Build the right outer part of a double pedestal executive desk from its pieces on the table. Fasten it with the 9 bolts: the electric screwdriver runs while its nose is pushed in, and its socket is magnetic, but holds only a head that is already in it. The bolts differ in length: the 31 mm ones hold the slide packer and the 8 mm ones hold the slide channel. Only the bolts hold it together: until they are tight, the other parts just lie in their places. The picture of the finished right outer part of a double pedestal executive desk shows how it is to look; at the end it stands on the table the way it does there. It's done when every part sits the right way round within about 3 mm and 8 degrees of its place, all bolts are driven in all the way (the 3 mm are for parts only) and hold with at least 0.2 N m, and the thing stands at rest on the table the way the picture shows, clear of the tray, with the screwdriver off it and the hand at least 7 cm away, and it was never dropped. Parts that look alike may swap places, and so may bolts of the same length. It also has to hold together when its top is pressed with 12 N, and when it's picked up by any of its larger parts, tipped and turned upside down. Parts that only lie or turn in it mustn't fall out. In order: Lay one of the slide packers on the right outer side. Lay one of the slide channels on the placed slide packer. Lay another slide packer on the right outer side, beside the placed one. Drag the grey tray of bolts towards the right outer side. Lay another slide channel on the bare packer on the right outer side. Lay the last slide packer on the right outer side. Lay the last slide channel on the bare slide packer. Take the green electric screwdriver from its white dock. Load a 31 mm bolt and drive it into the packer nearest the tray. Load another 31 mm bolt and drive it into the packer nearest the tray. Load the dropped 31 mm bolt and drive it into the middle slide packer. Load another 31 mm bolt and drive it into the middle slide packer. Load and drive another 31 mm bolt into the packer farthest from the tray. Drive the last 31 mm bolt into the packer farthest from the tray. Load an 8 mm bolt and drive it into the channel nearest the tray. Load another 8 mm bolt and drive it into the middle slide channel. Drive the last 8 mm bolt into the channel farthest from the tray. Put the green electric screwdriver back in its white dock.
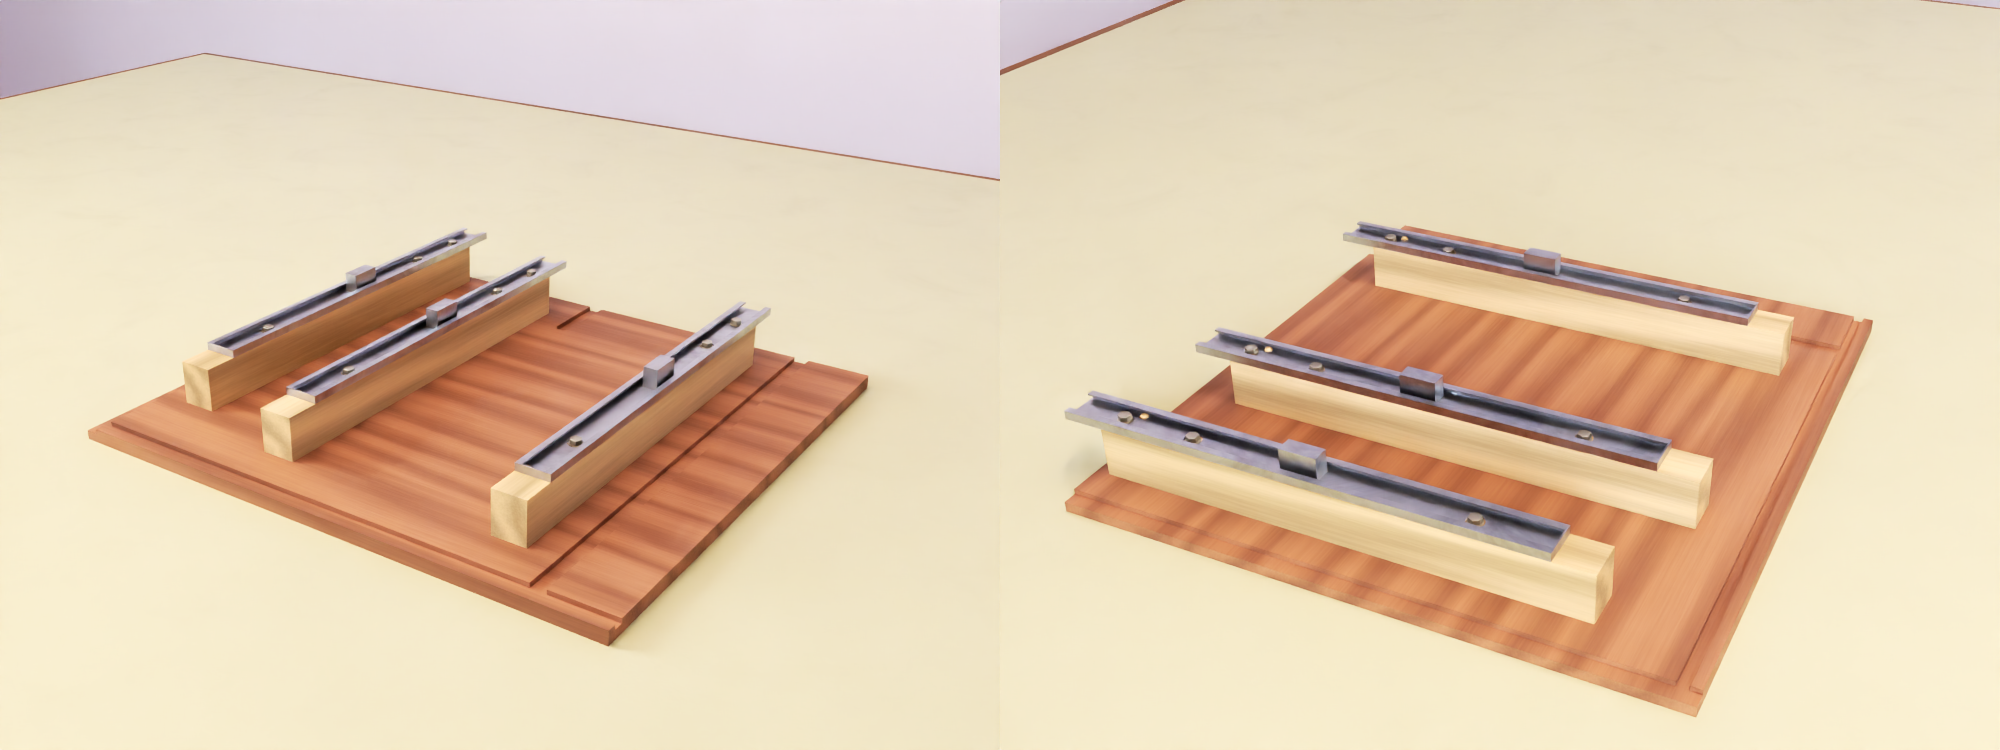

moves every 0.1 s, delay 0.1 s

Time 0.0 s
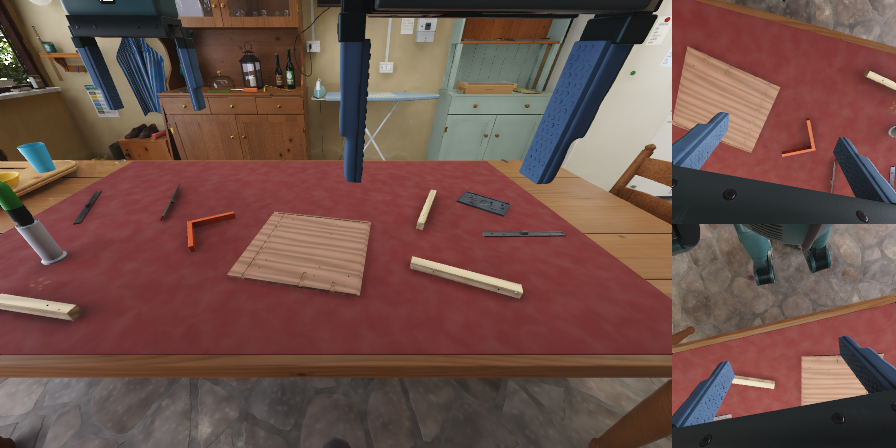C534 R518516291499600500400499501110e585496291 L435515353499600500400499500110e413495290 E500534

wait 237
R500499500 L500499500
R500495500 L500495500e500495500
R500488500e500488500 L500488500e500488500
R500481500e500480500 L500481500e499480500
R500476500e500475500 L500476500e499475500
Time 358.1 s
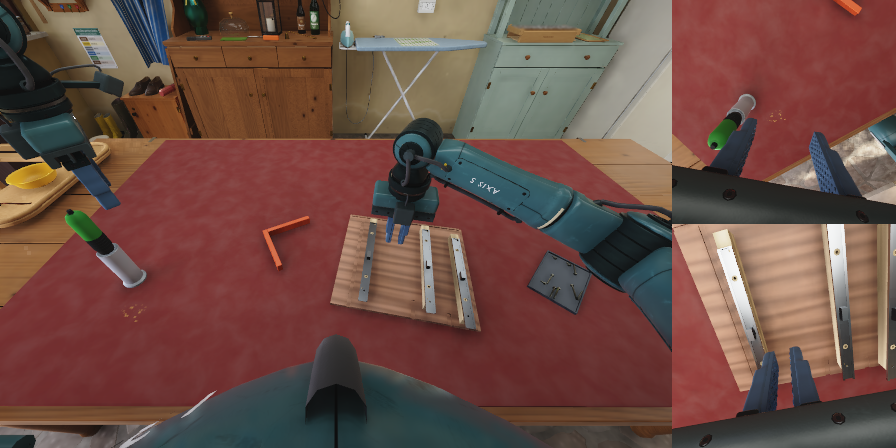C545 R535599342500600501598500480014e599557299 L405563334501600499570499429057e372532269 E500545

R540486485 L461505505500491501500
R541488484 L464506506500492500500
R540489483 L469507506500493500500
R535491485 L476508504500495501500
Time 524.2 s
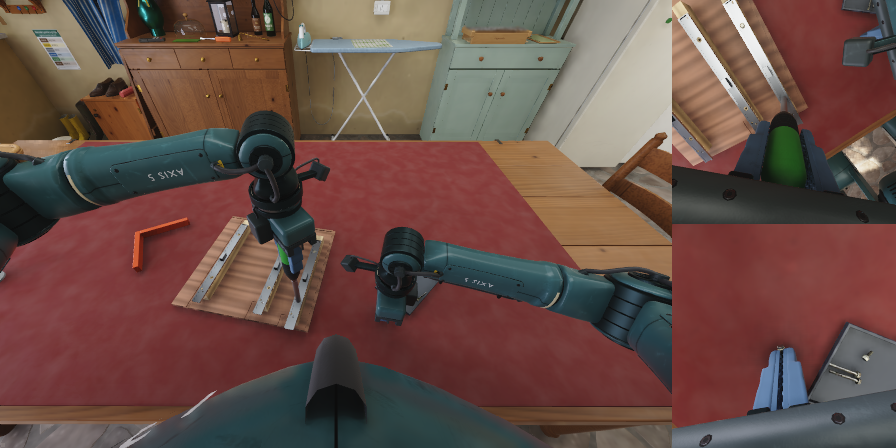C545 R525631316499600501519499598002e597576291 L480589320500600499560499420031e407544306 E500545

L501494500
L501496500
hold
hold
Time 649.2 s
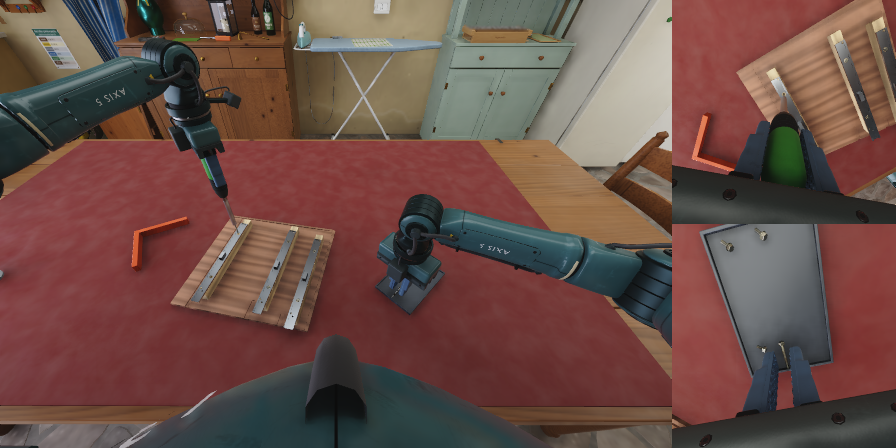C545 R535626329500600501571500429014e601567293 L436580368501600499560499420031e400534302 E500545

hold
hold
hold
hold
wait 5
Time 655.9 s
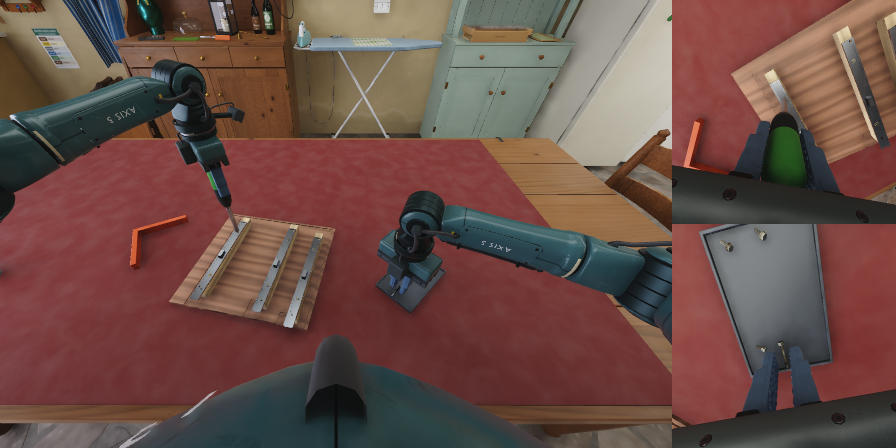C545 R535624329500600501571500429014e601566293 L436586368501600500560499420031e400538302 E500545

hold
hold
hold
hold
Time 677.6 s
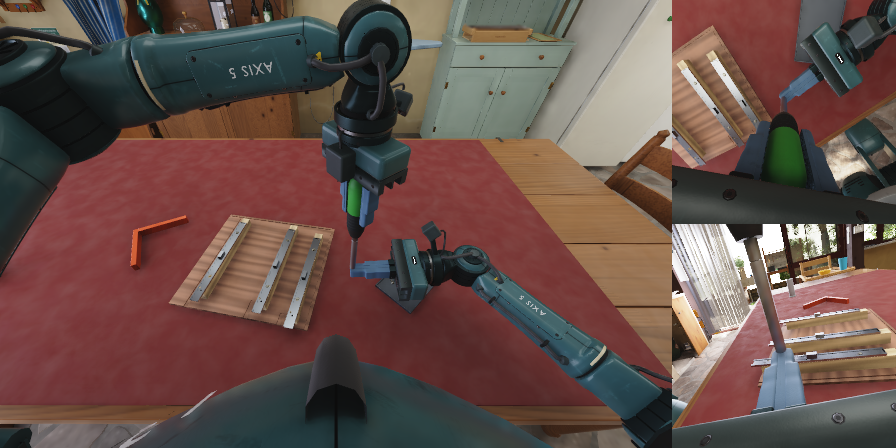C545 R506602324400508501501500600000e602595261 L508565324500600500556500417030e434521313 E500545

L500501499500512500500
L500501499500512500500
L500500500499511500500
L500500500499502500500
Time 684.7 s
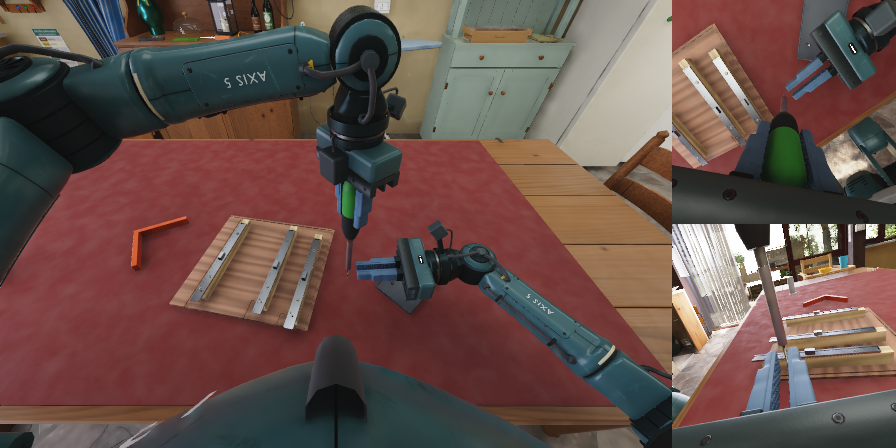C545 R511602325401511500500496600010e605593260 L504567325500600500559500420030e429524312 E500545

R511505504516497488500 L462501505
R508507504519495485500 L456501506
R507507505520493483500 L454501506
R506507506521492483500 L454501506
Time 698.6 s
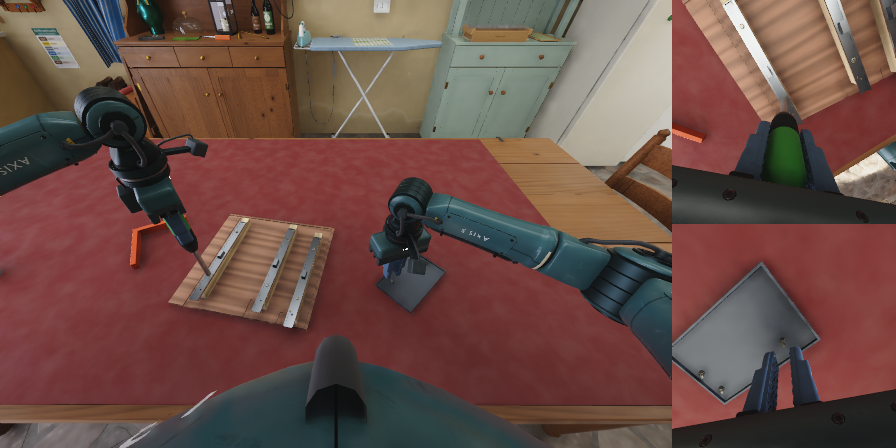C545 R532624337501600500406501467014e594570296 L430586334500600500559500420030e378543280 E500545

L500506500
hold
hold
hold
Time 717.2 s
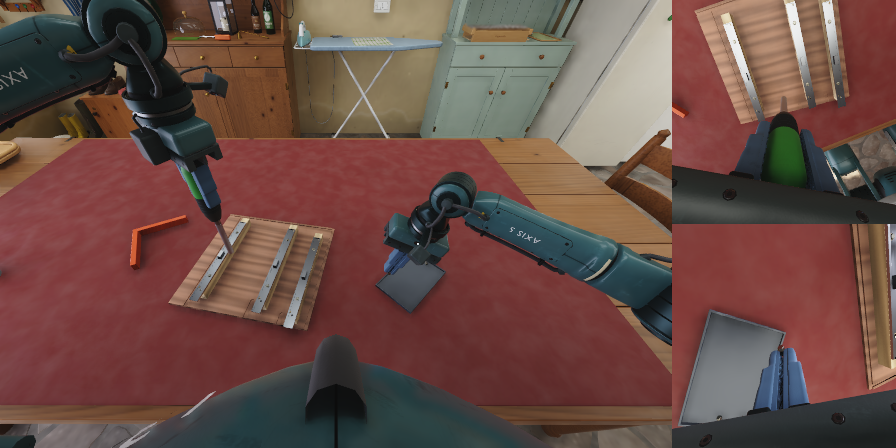C545 R527613333460592500412462530002e607570286 L454560331500600500580500440030e391525294 E500545

R488488496488522517500 L544487495500488499500
R487490495487521517500 L545490495500489499500
R487490495486520517500 L546491495500489500500
R487491494485519517500 L547492494500488500500e536486517
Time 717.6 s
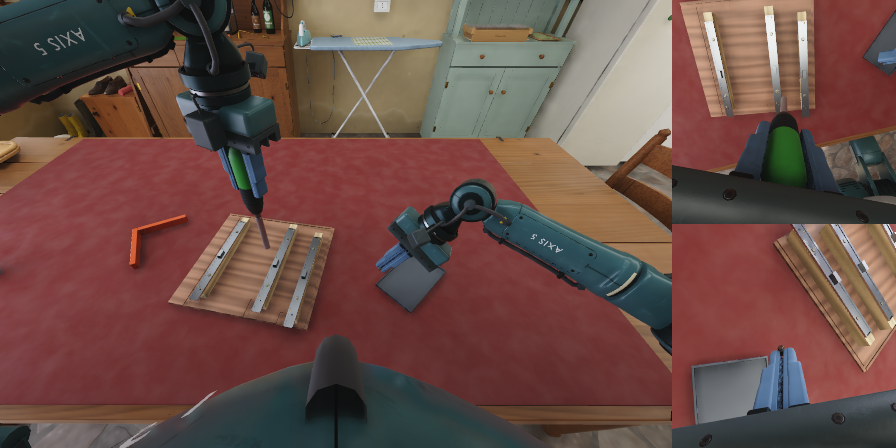C545 R521608331437578500439452563002e610573280 L474556329500600500589500455030e405520303 E500545

R486492494484517517500 L547493494500488500500
R485493494483516517500 L546494494500488500500
R486494494481515516500 L545496494500488499500
R486494493481514516500 L542496495500489499500
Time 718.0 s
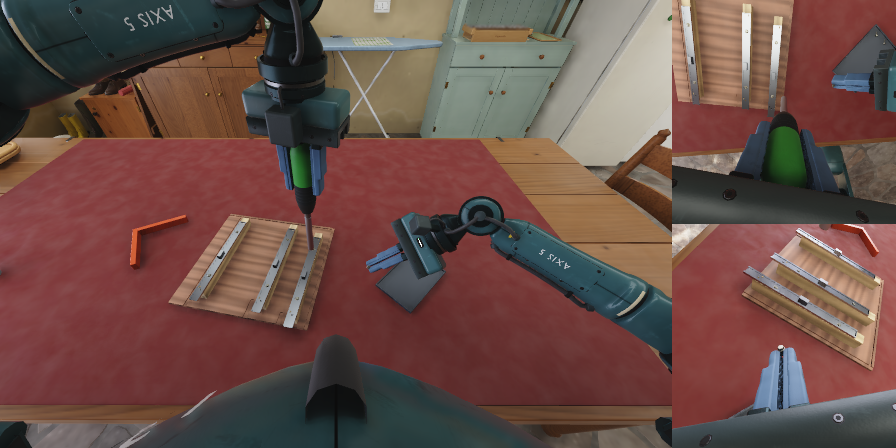C545 R515605328420559500470460587002e611578274 L494554326500600500596500473030e422515309 E500545

R486493493480513517500 L536499495500491500500
R487493493479511517500 L528503496500493500500
R489494494480509515500 L518507498500495499500
R490495495483508513500 L509510500
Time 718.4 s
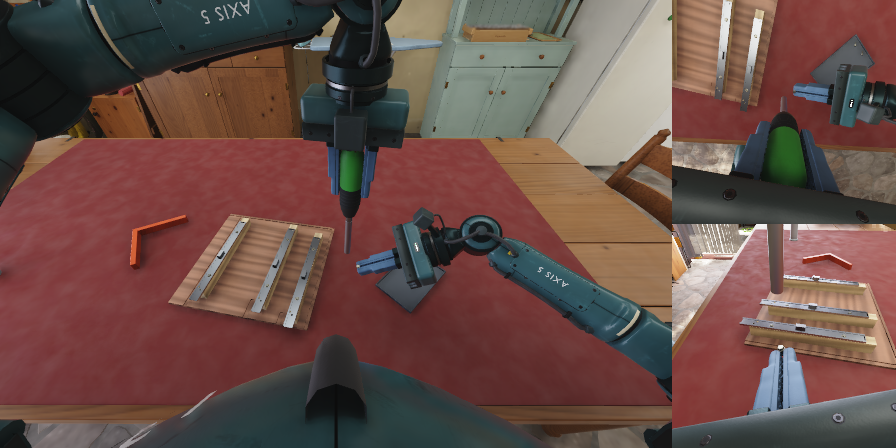C545 R509602325407537500494485599002e609584269 L507555325501600500599499484030e434514311 E500545

R492496496487506510500 L503509500500499500500
R495497498492503506500 L501506499
R497499499496501503500 L500503499
R499500499
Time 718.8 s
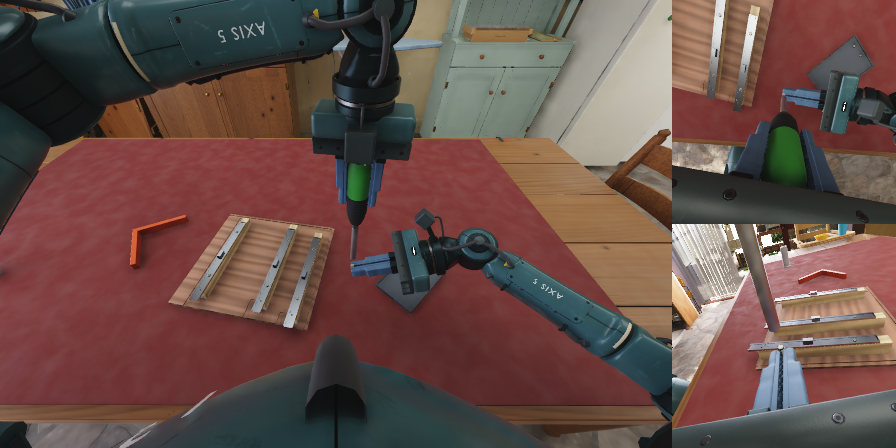C545 R507601324404527501501499600002e608587266 L508558324501600500599499485030e434515311 E500545

hold
R500500500500500500500
R500500500
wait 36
L500500500
L499505500
L499509500
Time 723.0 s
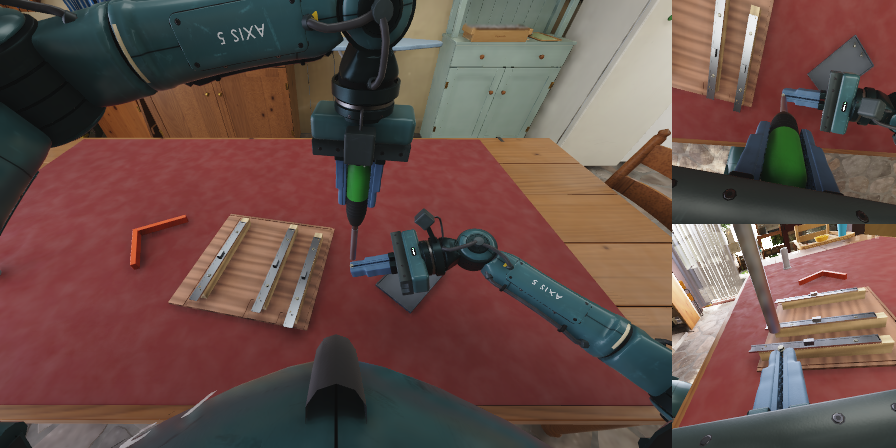C545 R507601324404527501501500600002e608587266 L508559324501600500599499485030e434516311 E500545

L499509500
L500507499
L500504499
hold
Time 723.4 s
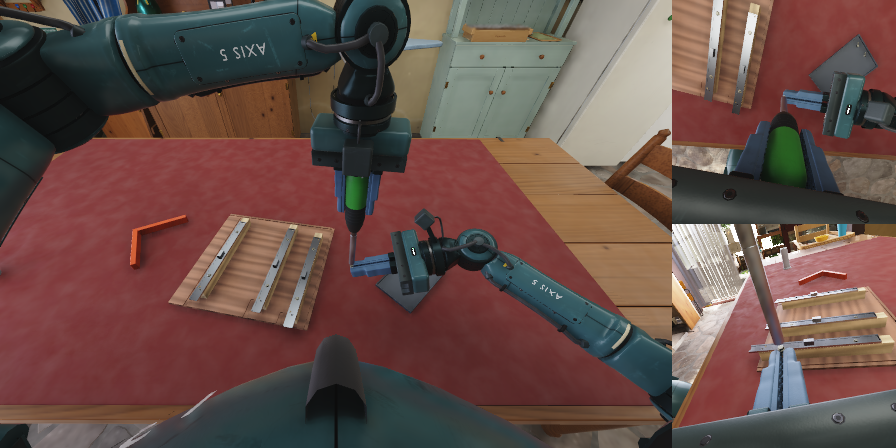C545 R507601324404527501501500600002e608587266 L507563324501600500599499485030e434518312 E500545

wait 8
L500499500
hold
hold
hold
hold
hold
hold
hold
L500500500
hold
L500501500
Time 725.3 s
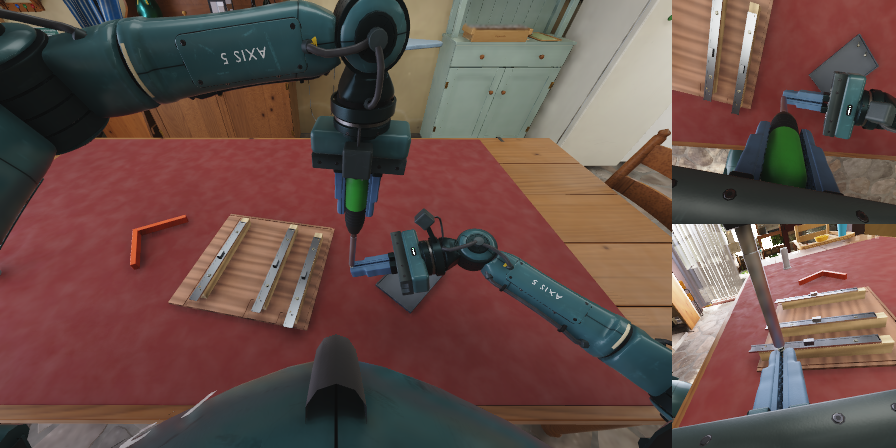C545 R507601324404527501501500600002e608587266 L507563324501600500599499485030e433518312 E500545

L500502500
hold
L500501500
L500501500500504500500
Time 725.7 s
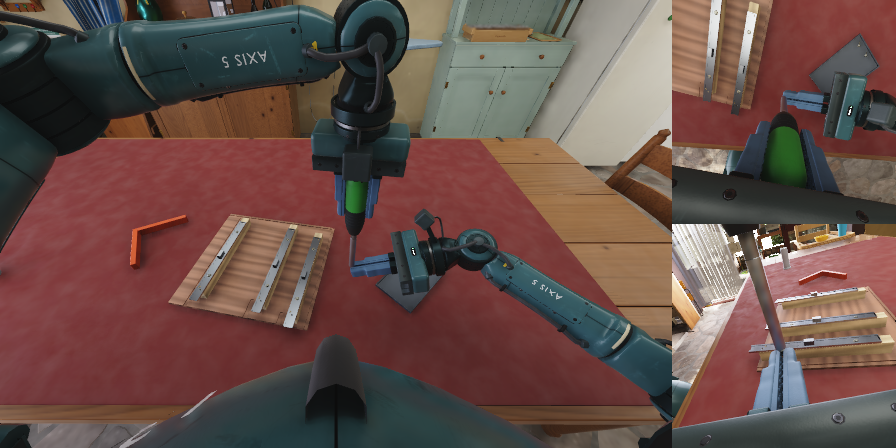C545 R507601324404527501501500600002e608587266 L507564324501600500599499485030e433518312 E500545

L500502500500510500500
L500501500500512500500
R500498500 L500501500500512500500
L501501500500513500500
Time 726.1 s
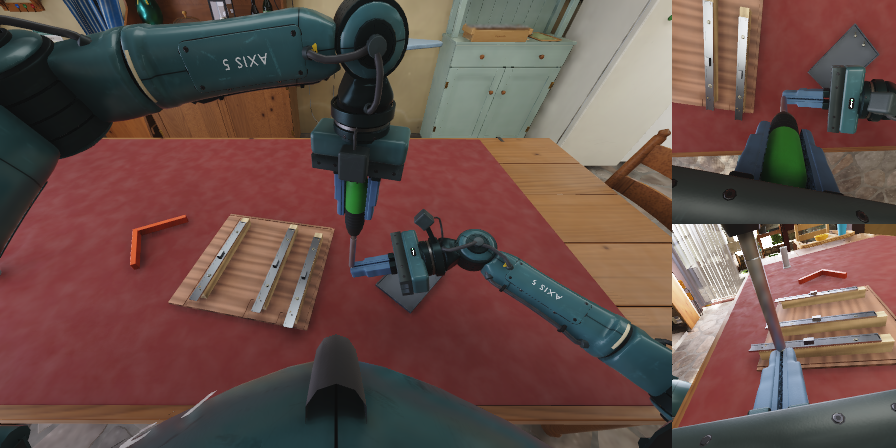C545 R507601324404528501501500600001e608587266 L507564324501600500595499469030e433519312 E500545

L501501500500513500500
L501501500500512500500
L500501500500512500500
L500501500500512499500
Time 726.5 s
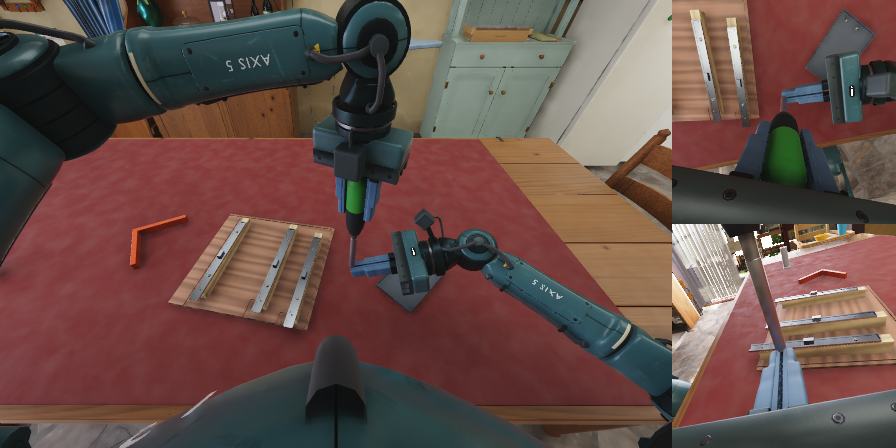C545 R507601324404528501501500600001e608587266 L508564324500600500587500451030e434520312 E500545

L500501500500512499500
L500500500500513500500
L501500499501513500500
L500501499501512499500
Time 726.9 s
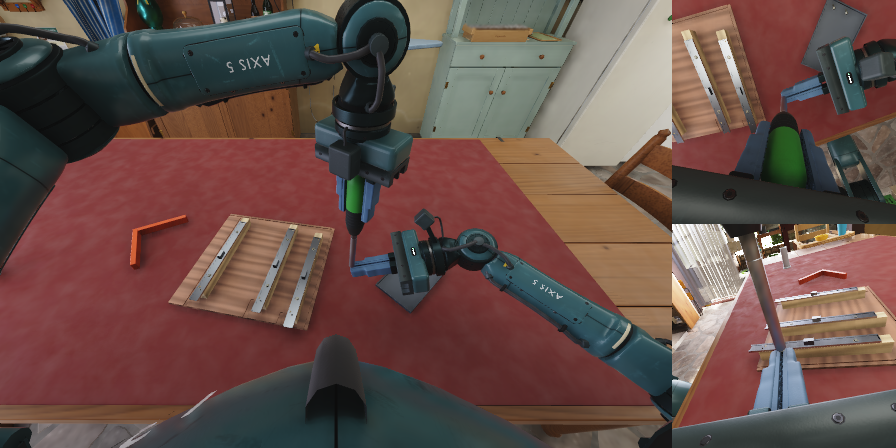C545 R507601324404527501501499600001e608587266 L508564324500600500576500435030e434520312 E500545

L500501500500512499500
L500500501499512499500
L501500500500512500500
L501500499500513500500
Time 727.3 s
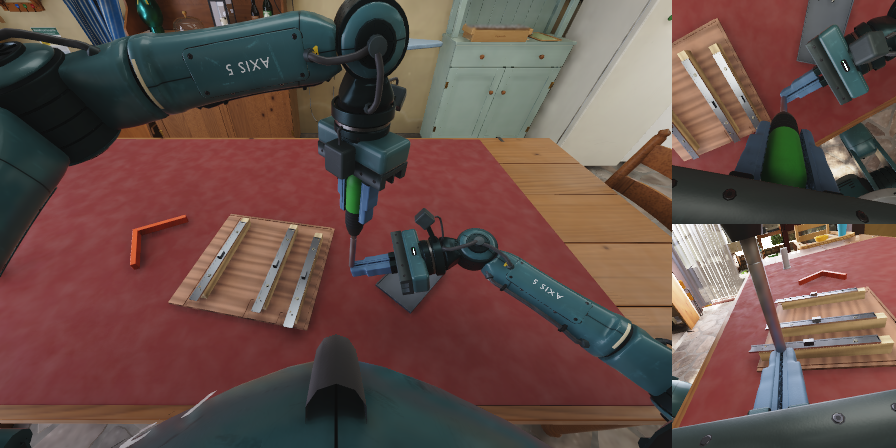C545 R507601324404527501501499600001e608587266 L508564324500600499563500422030e434521312 E500545

L500501499500513499500
L500501500500512499500
L500500500500512500500
L501500500500512500500
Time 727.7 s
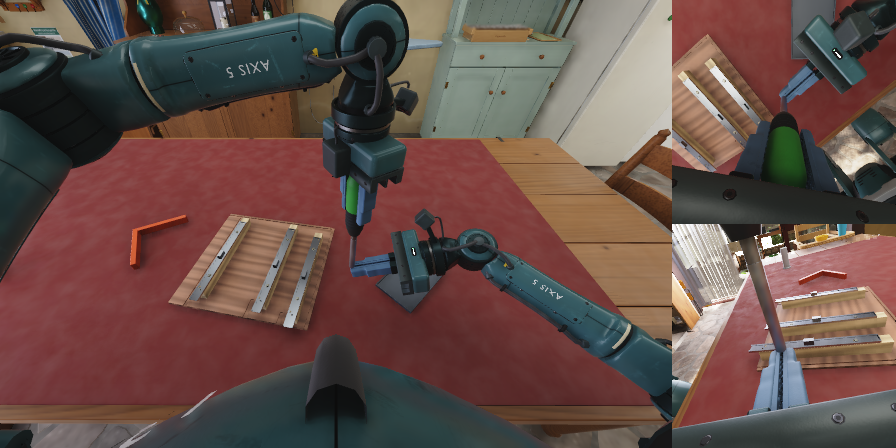C545 R507601324404527501501500600002e608587266 L508564324500600500546500411030e434522313 E500545

L500500500500511499500
L500501500500502499500
L500501500500490500500
L501500500500483500500
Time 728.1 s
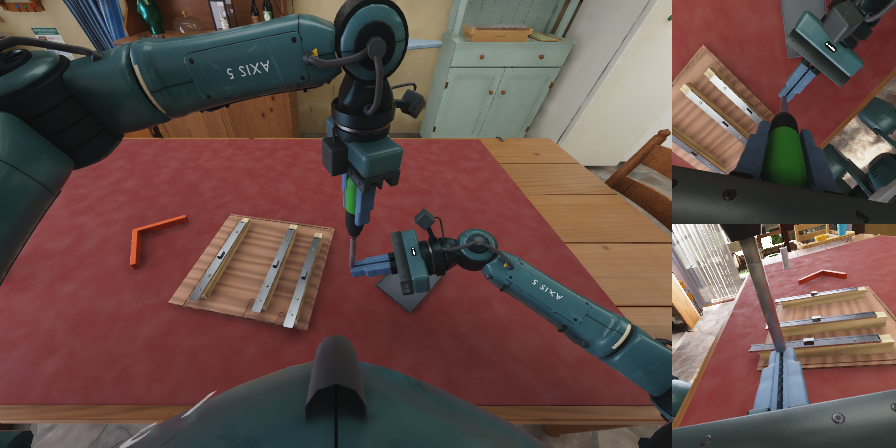C545 R507601324404527501501500600002e608587266 L508564324500600499545499411030e434522313 E500545

L500500500500482500500
L500501500500488499500
hold
hold
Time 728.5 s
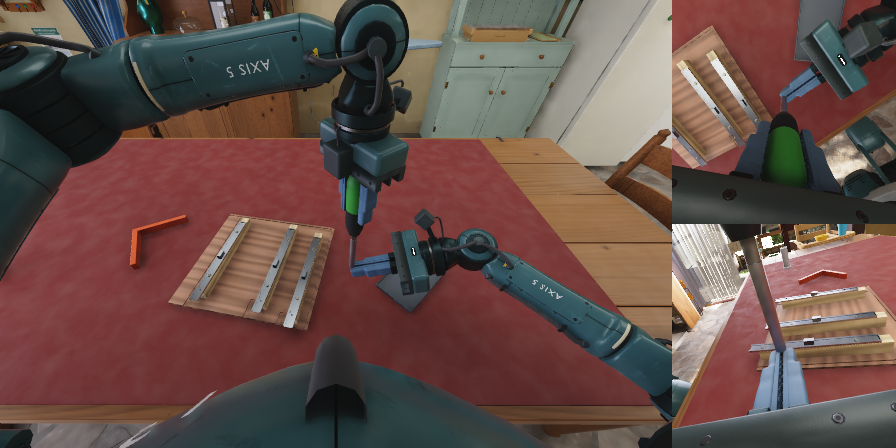C545 R507601324404527501501500600002e608587266 L508564324500600499560499420030e434522313 E500545

hold
Le501506501
hold
hold
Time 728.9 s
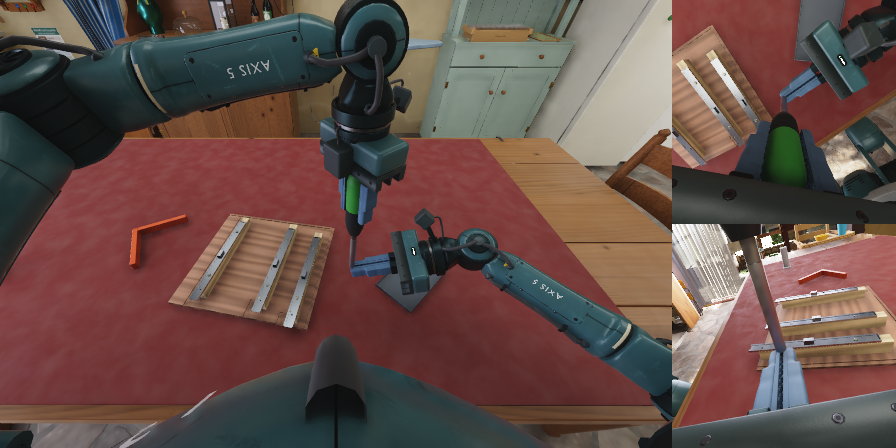C545 R507601324404528501501500600002e608587266 L508564324500600499560499420030e434523313 E500545

hold
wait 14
R500500500500500500514
R500500500500500500508
hold
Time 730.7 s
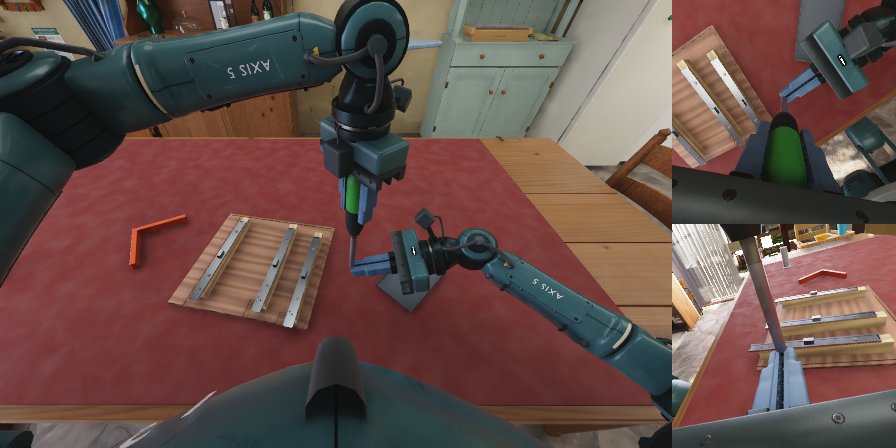C545 R507601324404528501501500600010e608587266 L508564324500600500560500420030e434523313 E500545

hold
hold
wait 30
R501500500
R504499500
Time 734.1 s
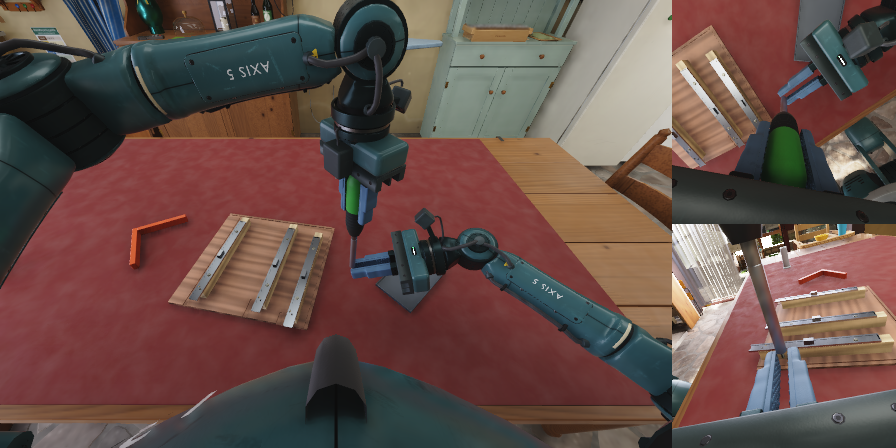C545 R507601324404527501501500600010e609587266 L508564324501600499560499420030e434523313 E500545

R508498500 L498500499
R512497501502500499500 L494501497
R516498503505499496500 L488503495
R519501506508497492500 L481506492
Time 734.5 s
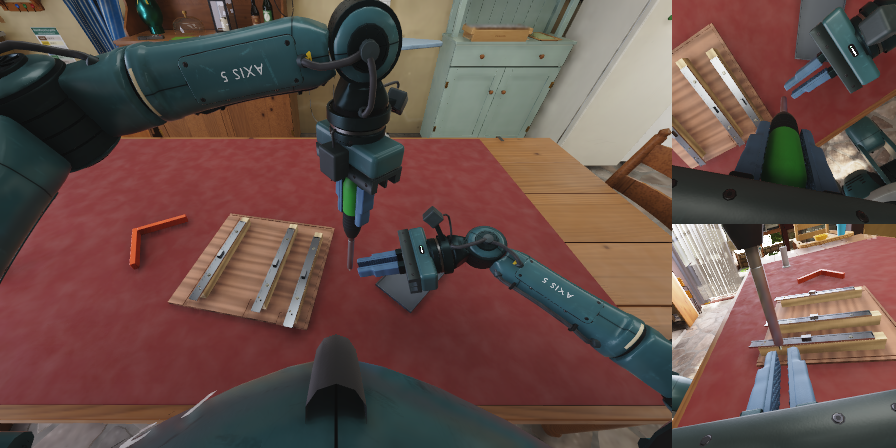C545 R512600325405530502500496600010e611584265 L505565323501600500560499420030e431524313 E500545

R519503509512494489505 L473508490499499501500
R518506512516492486500 L467511487
R516508514518491483500 L465513486
R516508516519489482500 L465514485499500500500
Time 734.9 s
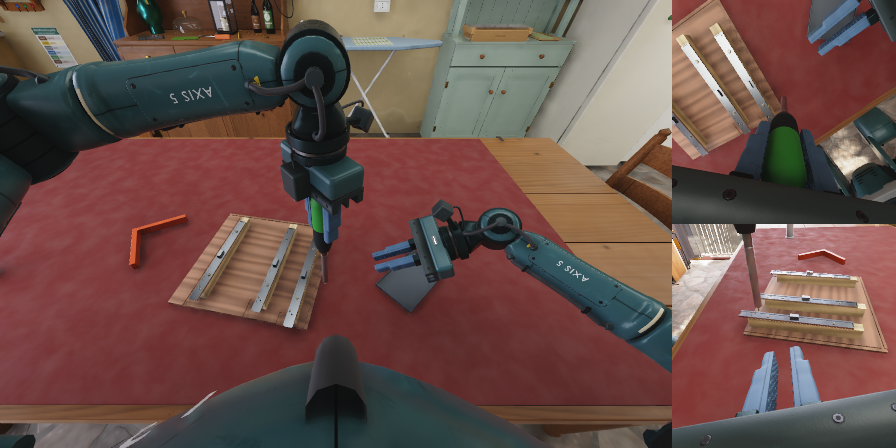C545 R520602330413549500486475596015e613579270 L491570318500600499560499420030e417527310 E500545

R517509516518487482500 L468514486
R518509516517486481500 L474515489499501501500
R518508516516485481500 L482515492
R518508515515484482500 L489512496499500500500
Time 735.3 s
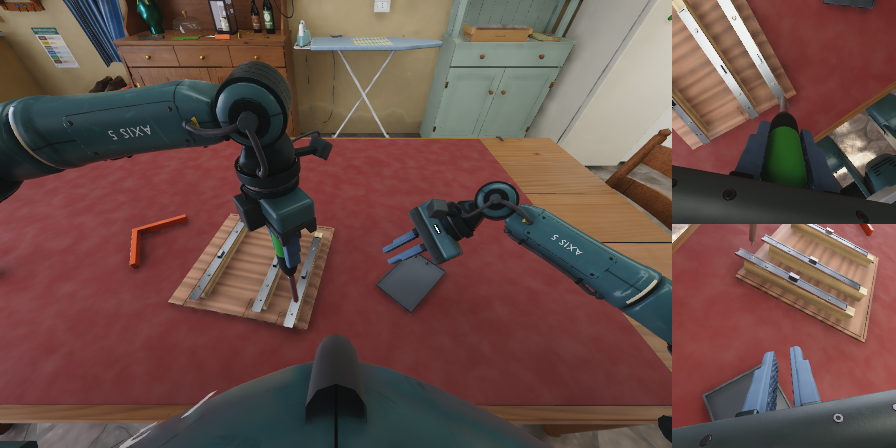C545 R528606337431572499457459581015e611574278 L480577313500600498560498420030e406532305 E500545

R518508515514483482500 L494509498
R518508516513482482500 L498506499
R518509516512481482500 L500503500
R518509515510480481500
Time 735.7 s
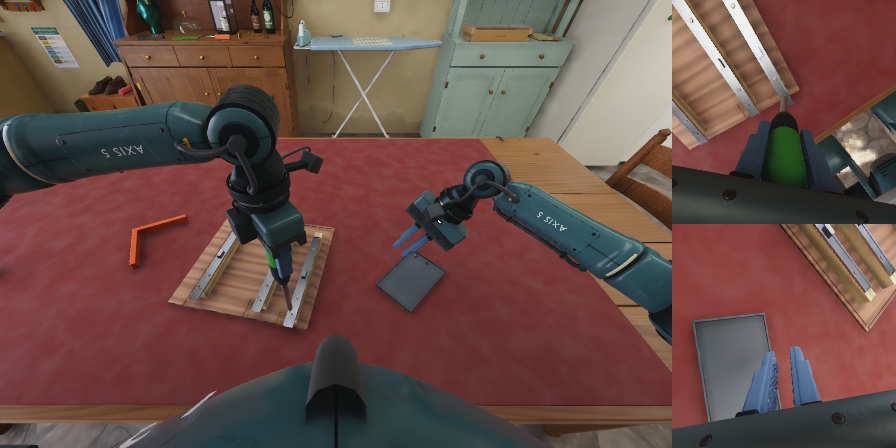C545 R537610344453588499426461556015e608569285 L478580312500600497560498420030e404533304 E500545

R518509515509480481500
R518509515508480482500
R517510514506480483500
R515511512504480483500
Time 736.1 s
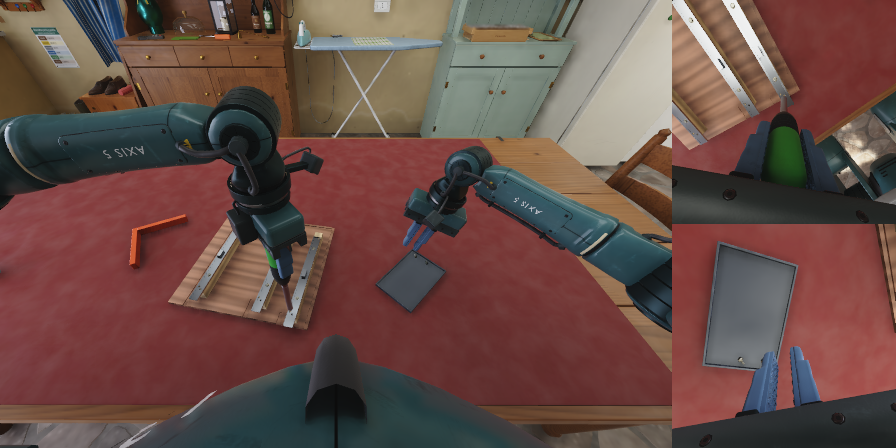C545 R545614351480598500405481525015e603565292 L478580312500600497560498420030e404533304 E500545

R513513510503482485500
R510514508502487489500
R507514505501491492500
R504513503501495495500
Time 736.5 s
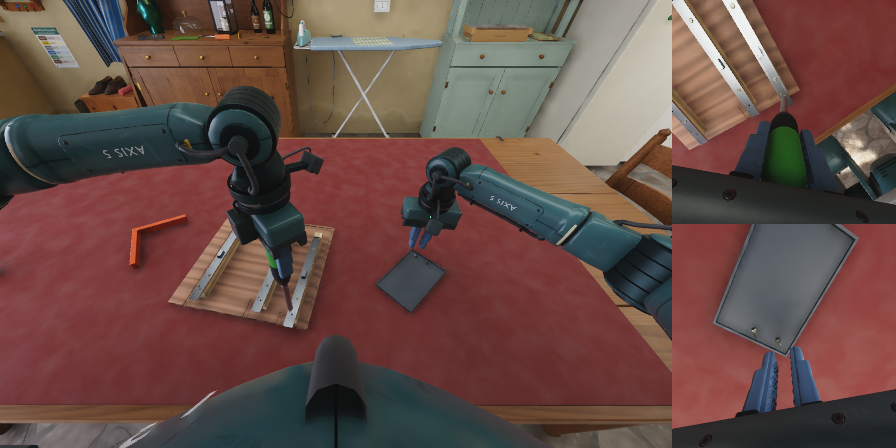C545 R549620354498600500400498504015e598564296 L478580312500600497560498420030e404533304 E500545

R501511501
R501507500
R500504500500500500500
hold
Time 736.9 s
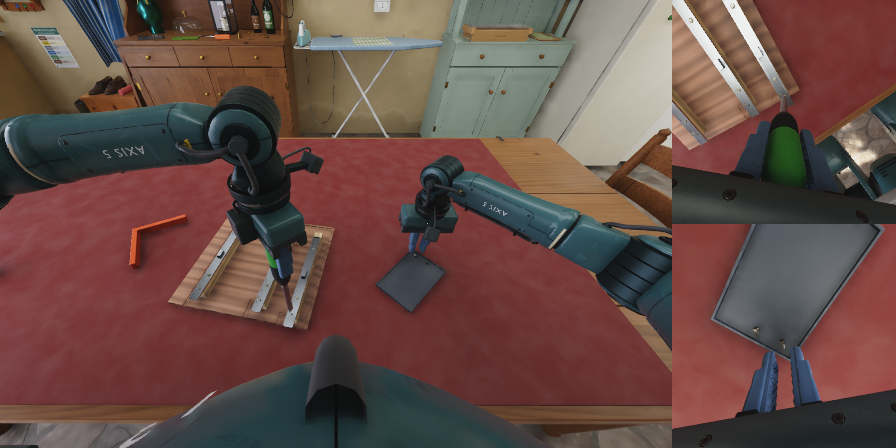C545 R550624355500600500400500502015e597565296 L478580312500600497560498420030e404533304 E500545

hold
hold
hold
hold
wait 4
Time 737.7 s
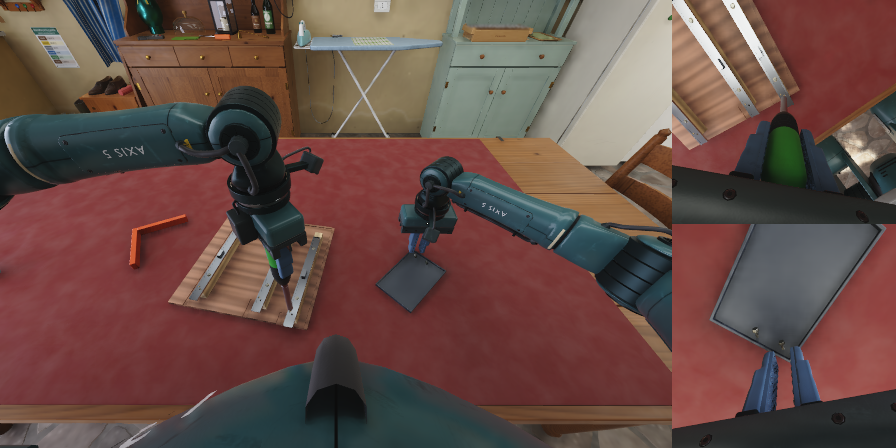C545 R550624355500600500400500502015e597565296 L478580312500600497560498420030e404533304 E500545

hold
hold
hold
hold
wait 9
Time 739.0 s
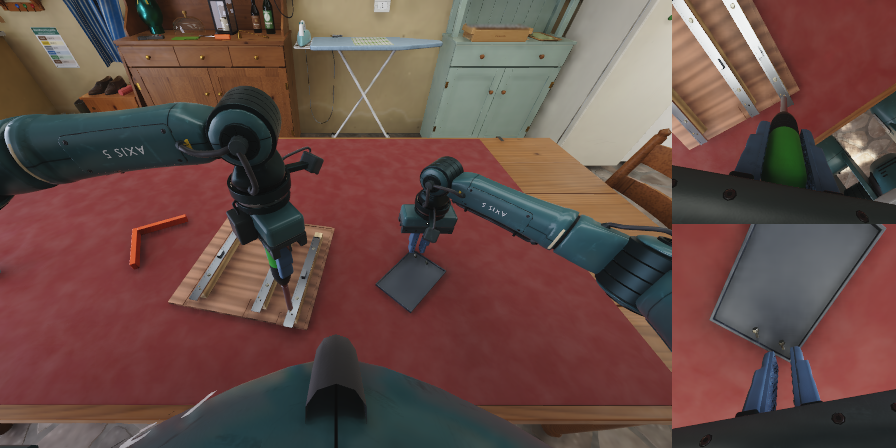C545 R550624355500600500400500502015e597565296 L478580312500600497560498420030e404533304 E500545

hold
hold
hold
hold
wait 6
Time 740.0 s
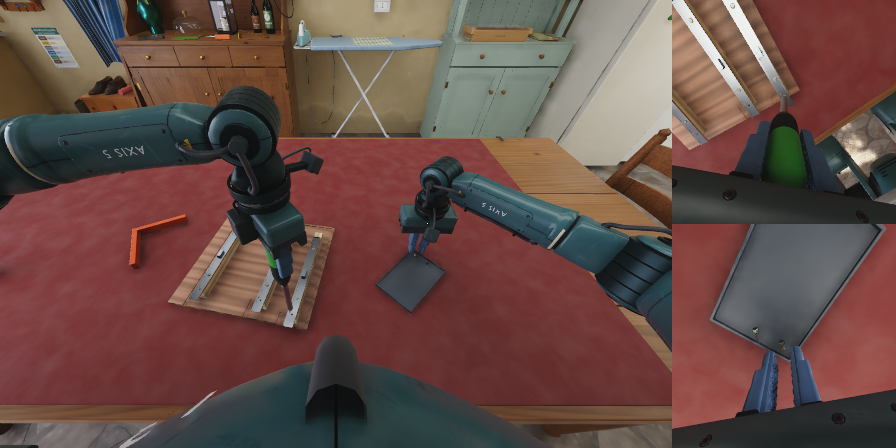C545 R550624355500600500400500502015e597565296 L478580312500600497560498420030e404533304 E500545

hold
hold
hold
L500502499
L500506499
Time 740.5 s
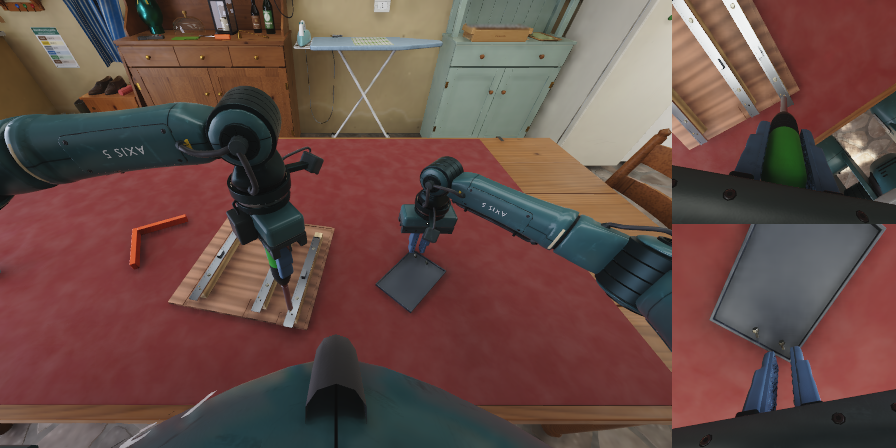C545 R550624355500600500400500502015e597565296 L478581312500600497560498420030e404534304 E500545

L500507499
L501505500
hold
hold
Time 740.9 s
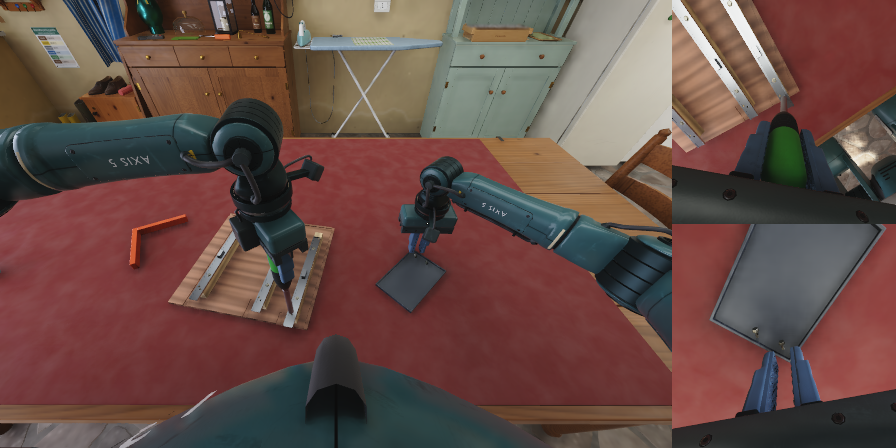C545 R550624355500600500400500502015e597565296 L479583312500600497560498420030e404535304 E500545

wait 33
L500500500
L499501500
L499501500
L500501500
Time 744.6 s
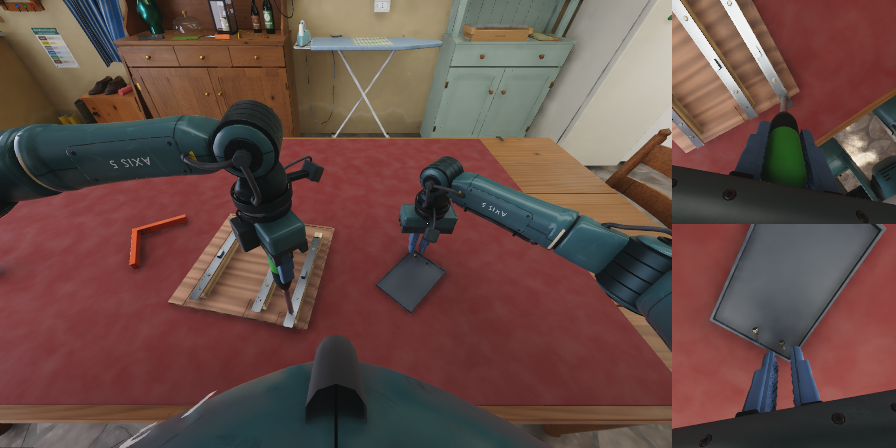C545 R550624355500600500400500502015e597565296 L478584312500600497560498420030e404535304 E500545

L500501500
L500501500
L500501500
hold
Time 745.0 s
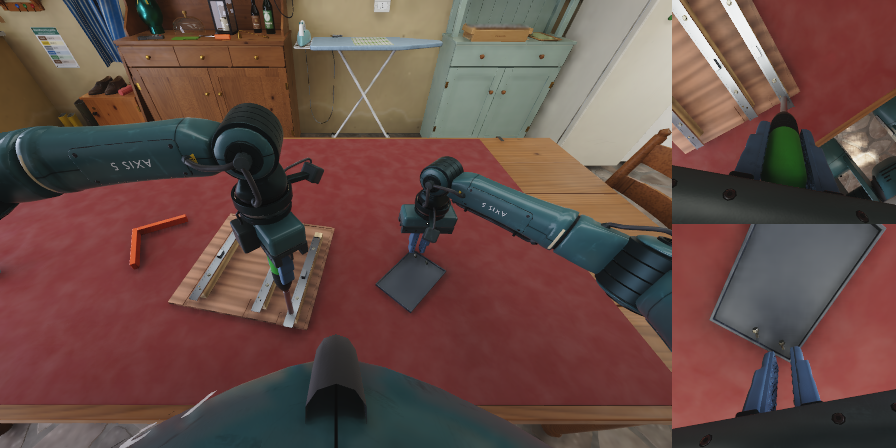C545 R550624355500600500400500502015e597565296 L478585312500600497560498420030e404536304 E500545

hold
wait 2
Le501506501
hold
hold
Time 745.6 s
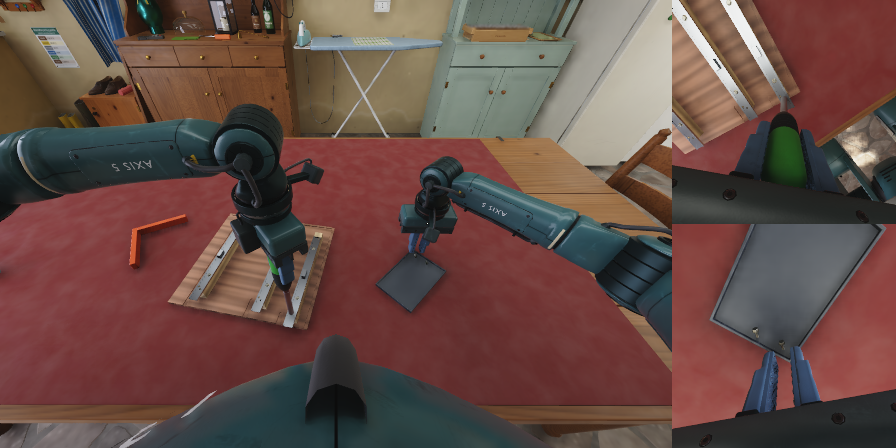C545 R550624355500600500400500502015e597565296 L478584312500600497560498420030e404537304 E500545

hold
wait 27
L501500500
L501501500
L501502500
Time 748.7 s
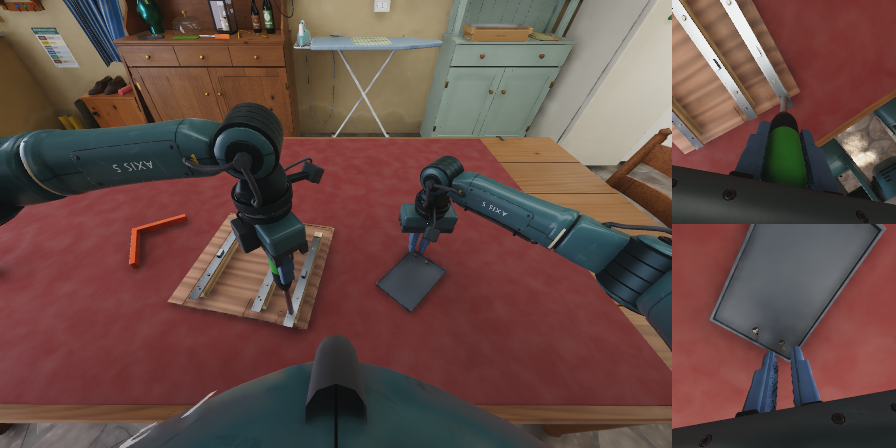C545 R550624355500600500400500502015e597565296 L479584312500600497560498420030e404537304 E500545

hold
L500501500
L500502500500500500500
hold
hold
